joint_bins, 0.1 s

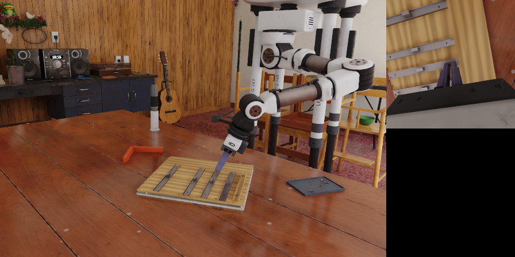R joints -73 85 108 116 -88 -55 27, 680 29 44, 16 -37 -92, -92 -39 0, 6. Torso joints 664. Base. Camera 1497 557 439, -76 -60 -27, -62 78 2

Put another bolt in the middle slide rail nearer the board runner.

128 128 128 128 128 128 128 9 128 128 128 128
